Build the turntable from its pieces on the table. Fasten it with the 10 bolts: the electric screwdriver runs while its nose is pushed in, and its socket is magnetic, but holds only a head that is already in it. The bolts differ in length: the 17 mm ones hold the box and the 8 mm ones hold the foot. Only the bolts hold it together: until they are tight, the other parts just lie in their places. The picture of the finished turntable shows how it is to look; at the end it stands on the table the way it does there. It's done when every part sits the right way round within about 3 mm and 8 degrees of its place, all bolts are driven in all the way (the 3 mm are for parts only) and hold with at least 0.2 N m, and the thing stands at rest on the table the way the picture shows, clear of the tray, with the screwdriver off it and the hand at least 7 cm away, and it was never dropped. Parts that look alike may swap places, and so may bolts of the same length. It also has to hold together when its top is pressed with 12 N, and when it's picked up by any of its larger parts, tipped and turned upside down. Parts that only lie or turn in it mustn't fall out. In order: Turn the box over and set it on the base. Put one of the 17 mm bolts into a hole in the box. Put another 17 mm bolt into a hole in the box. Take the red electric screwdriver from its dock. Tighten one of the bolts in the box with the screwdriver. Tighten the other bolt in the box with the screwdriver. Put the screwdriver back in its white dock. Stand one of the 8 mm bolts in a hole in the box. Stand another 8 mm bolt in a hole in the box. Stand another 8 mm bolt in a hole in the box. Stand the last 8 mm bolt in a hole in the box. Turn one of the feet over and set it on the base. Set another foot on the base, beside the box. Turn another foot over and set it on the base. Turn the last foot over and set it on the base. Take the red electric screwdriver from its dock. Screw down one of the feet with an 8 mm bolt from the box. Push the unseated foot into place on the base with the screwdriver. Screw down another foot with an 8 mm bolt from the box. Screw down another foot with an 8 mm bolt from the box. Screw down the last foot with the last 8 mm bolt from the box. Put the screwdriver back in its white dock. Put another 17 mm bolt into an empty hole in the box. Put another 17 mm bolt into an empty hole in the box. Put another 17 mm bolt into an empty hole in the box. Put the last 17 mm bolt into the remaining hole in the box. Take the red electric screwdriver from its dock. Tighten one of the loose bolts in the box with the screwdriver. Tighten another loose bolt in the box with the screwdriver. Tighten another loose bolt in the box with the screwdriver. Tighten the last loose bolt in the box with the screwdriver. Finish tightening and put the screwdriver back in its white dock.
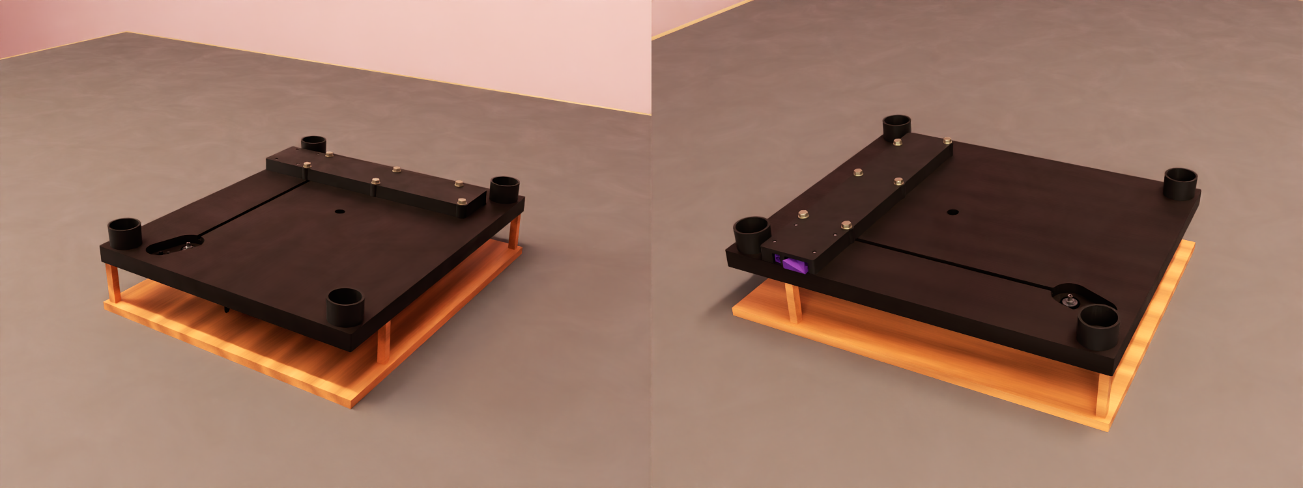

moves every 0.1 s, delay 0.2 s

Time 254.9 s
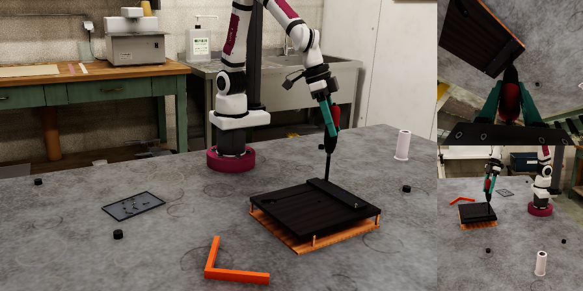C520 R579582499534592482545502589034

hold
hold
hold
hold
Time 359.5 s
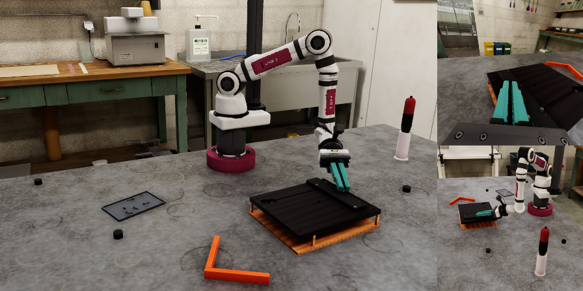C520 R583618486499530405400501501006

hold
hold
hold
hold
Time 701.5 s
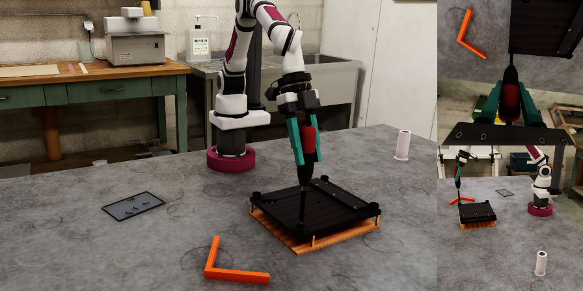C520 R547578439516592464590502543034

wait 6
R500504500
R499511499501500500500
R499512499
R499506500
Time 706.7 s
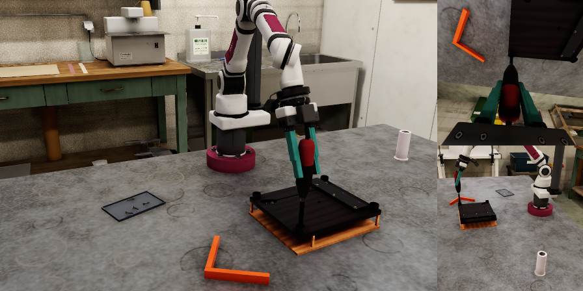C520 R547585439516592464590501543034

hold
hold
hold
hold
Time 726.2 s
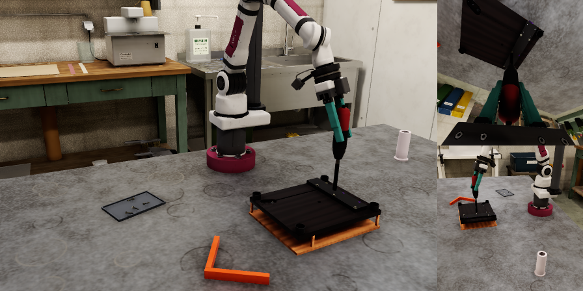C520 R578579479528592472567502574034

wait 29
R500501500
R500504500
R500506500
R500504501
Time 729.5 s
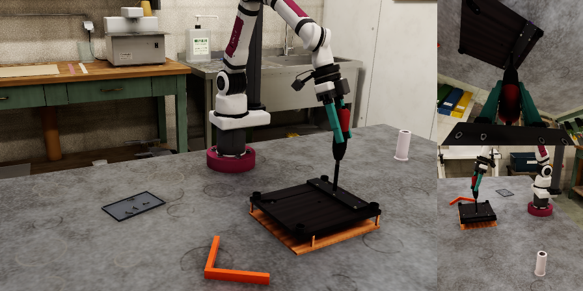C520 R578580479528592472567502574034

hold
hold
hold
hold
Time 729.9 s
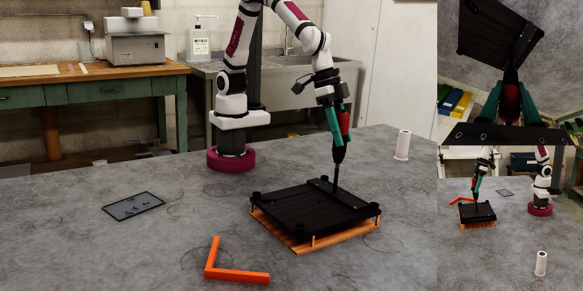C520 R578582479528592472567502574034

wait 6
R499499500
R499499499
hold
hold
hold
hold
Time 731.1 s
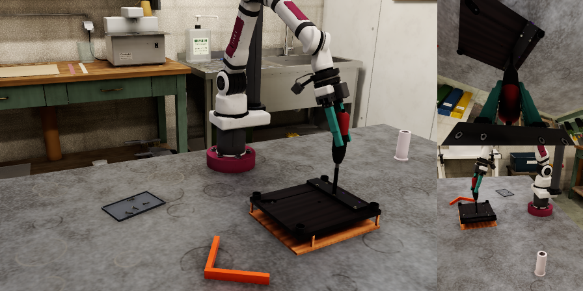C520 R578582479528592472567502574034

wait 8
R500500500
hold
R499501500
R499501500
R500501500
R500502501
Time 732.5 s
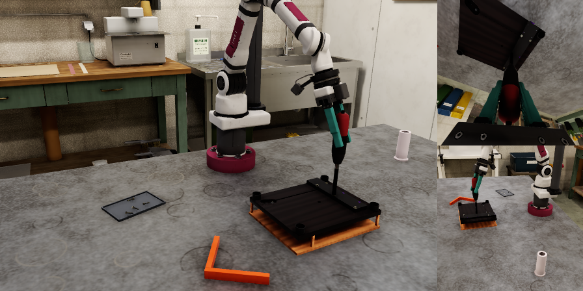C520 R578582479528592472567502574034

R500503501
hold
R501503500
hold
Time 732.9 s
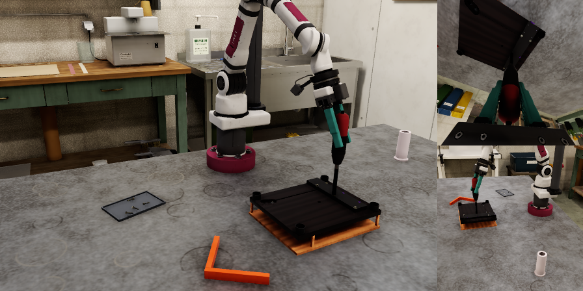C520 R578583479528592472567502574034

R500503500
R500503500
hold
hold
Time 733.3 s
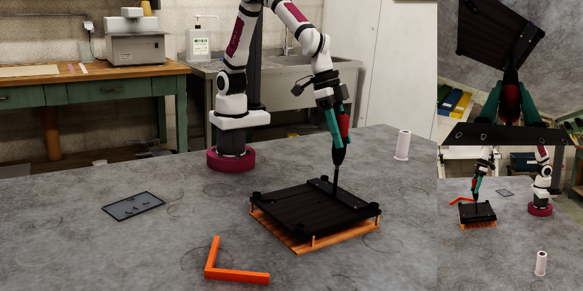C520 R578583479528592472567501574034

hold
hold
hold
hold
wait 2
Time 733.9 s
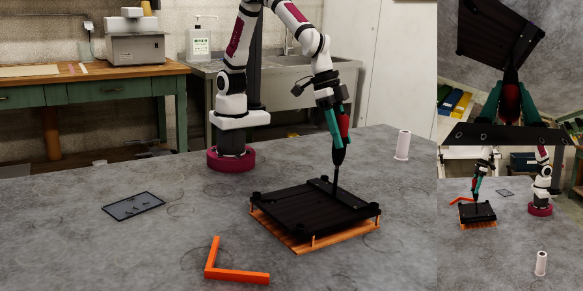C520 R578583479528592472567502574034

hold
hold
hold
hold
hold
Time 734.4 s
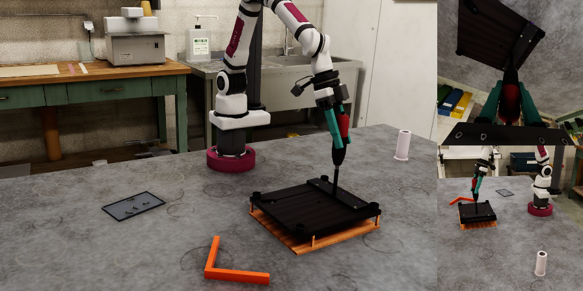C520 R578583479528592472567502574034

R500501500
R500499500
R500496500
R500493500
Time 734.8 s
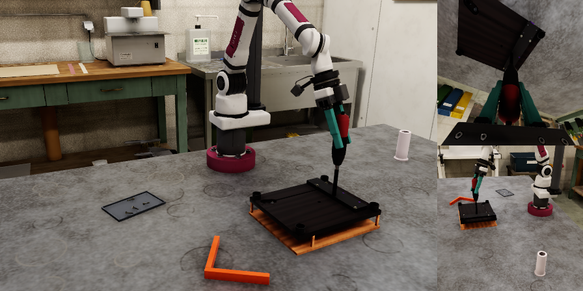C520 R578583479528592472567502574034

R499487500
R499483500
R500484500
R501487499
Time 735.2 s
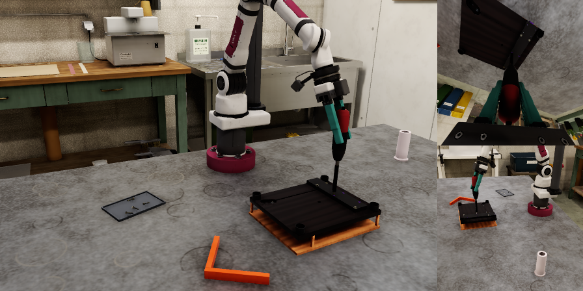C520 R578579479528592472567502574034

R500492499
hold
hold
hold
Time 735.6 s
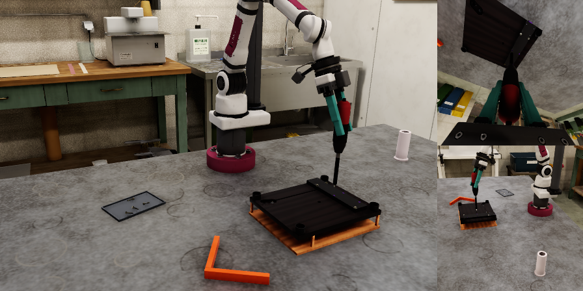C520 R578575479528592472567502574034

hold
hold
hold
hold
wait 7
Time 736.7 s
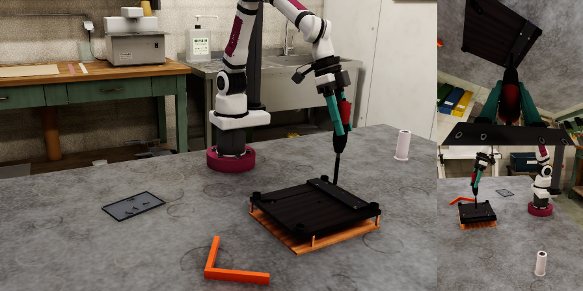C520 R578575479528592472567502574034

hold
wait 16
R499499500
R493499499500502500500
R484500497500504500500
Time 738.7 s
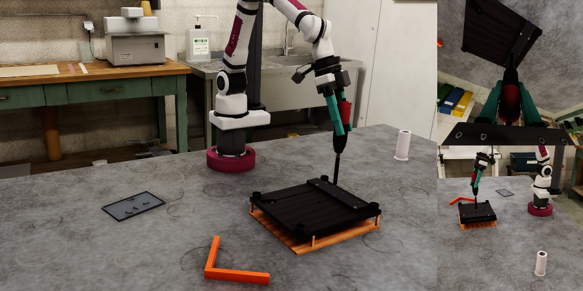C520 R578575479528592472567502574034

R472500496500508500500
R461501495500511500500
R454500495500513501500
R450500497500514501500
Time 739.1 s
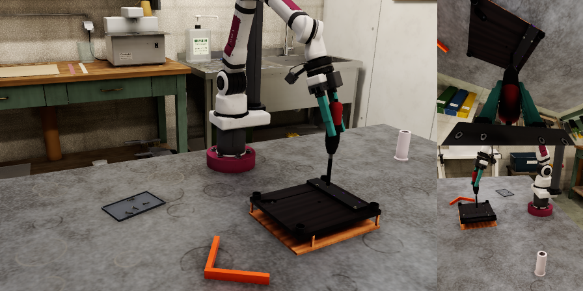C520 R571575477526592470572502569034

R450501500500515501500
R450501503500515501500
R451501505501515501500
R453501507501515501500
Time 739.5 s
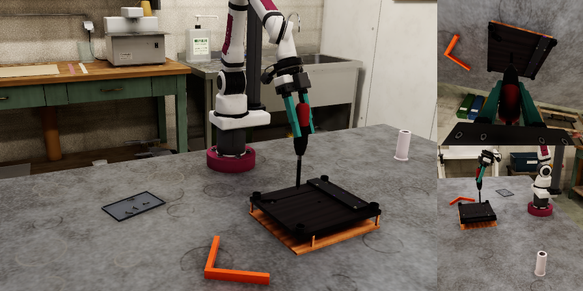C520 R550575476520592465585501553034

R462503507500512501500
R473505506500509501500
R485505504
R494503501500502501500
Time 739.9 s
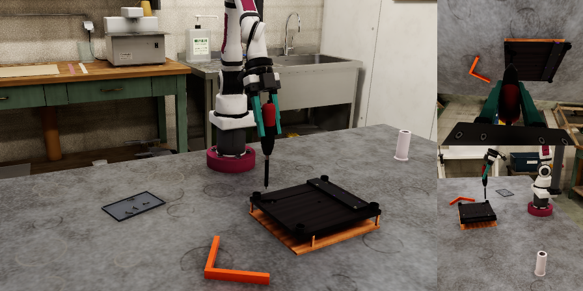C520 R530576478513592462594501535034

hold
hold
hold
R500500500
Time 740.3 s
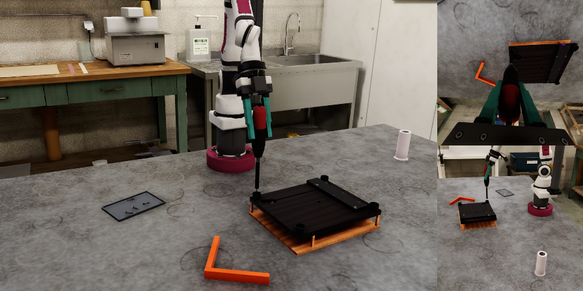C520 R526578479510592461595502530034

hold
hold
hold
hold
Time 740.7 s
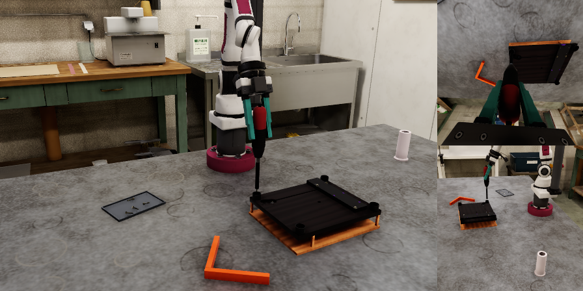C520 R526578479510592462595502530034

hold
hold
hold
hold
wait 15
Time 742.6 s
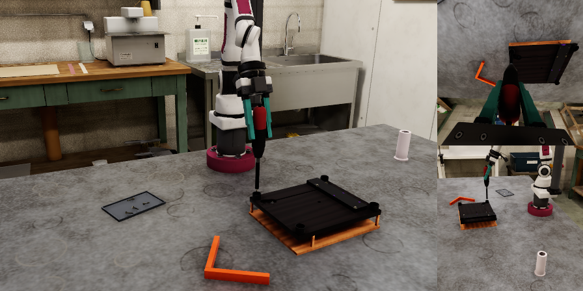C520 R526578479510592462595502530034

hold
hold
hold
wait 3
R500501500
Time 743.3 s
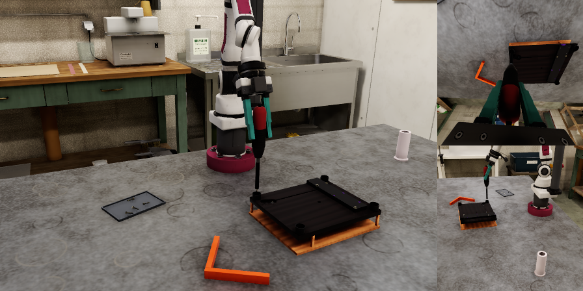C520 R526578479510592462595502530034

R501506499
R501511499501500500500
R500508500
hold
hold
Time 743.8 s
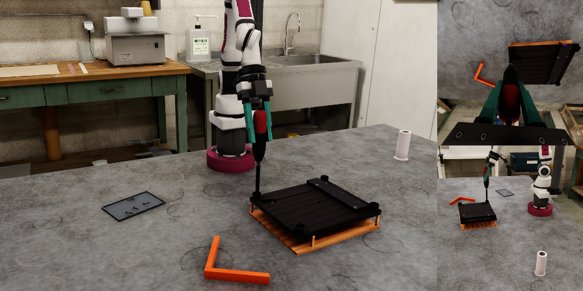C520 R526581479510592462595502530034

R500499500
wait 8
R500500500
R500501500
R500501500
R500501500
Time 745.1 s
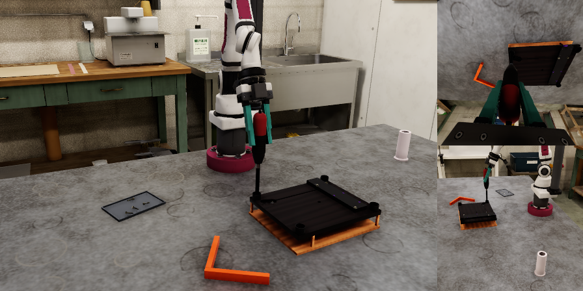C520 R526582479510592462595502530034

R500502500
hold
R500501501
R500502502
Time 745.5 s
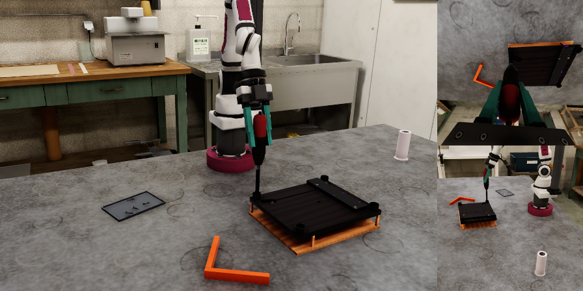C520 R526583479510592462595502530034

hold
hold
R500502502
R500503502
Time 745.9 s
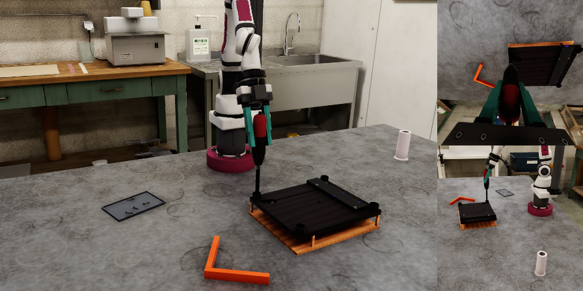C520 R526583479510592462595502530034

R500503501
R500504501
R499504501
R500504501
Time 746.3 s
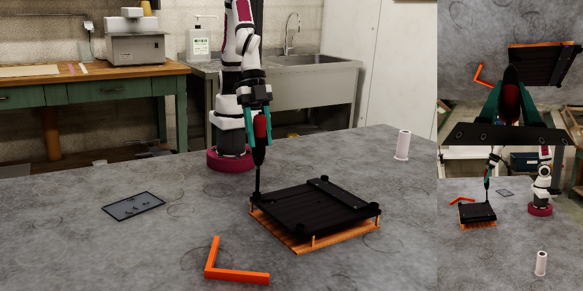C520 R526584479510592461595502530034

R500504500
hold
R500502500
hold
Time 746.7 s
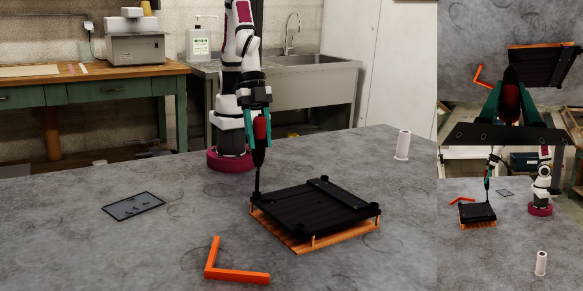C520 R526585479510592462595502530034

R501503500
hold
hold
R500502500
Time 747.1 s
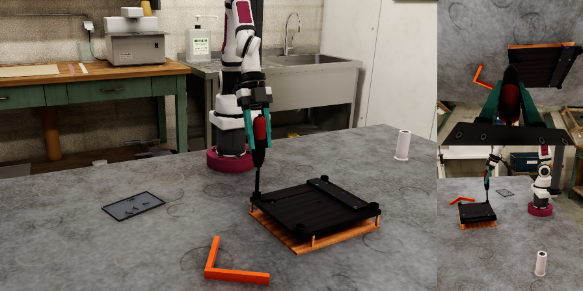C520 R526585479510592462595502530034

hold
hold
hold
hold
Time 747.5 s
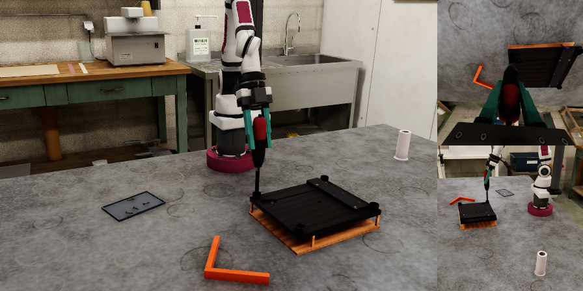C520 R526585479510592462595502530034

hold
R500503500
hold
hold
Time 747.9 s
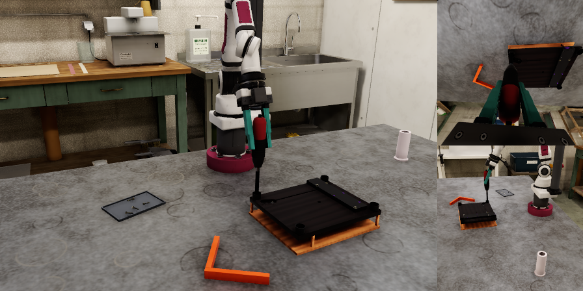C520 R526585479510592462595502530034

hold
hold
hold
hold
